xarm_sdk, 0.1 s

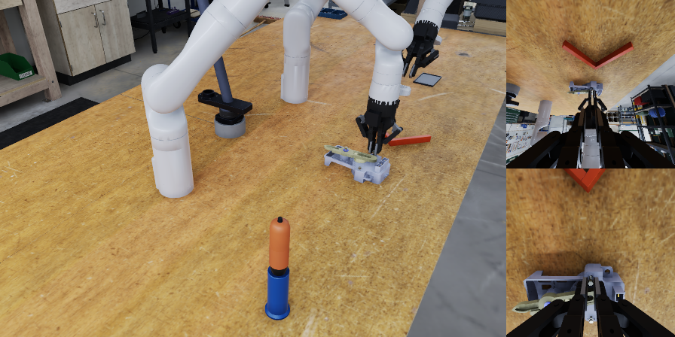R 461 47 69, 0 -1 -100, 100 -10 0, 8. L 452 311 199, 0 -76 -65, 100 0 0, 14. Camera 752 -1003 692, -46 69 -56, 84 55 -1
right.set_servo_cartesian([460.5, 46.7, 68.7, -179.9, 0.6, 84.4])
right.set_gripper_position(83)
left.set_servo_cartesian([452.3, 311.3, 199.2, -179.8, 49.3, 90.2])
left.set_gripper_position(139)

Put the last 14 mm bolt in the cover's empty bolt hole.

right.set_servo_cartesian([462.3, 46.7, 68.2, -180.0, 0.6, 84.3])
right.set_gripper_position(0)
left.set_servo_cartesian([452.1, 311.4, 199.2, -179.8, 49.3, 90.3])
left.set_gripper_position(134)
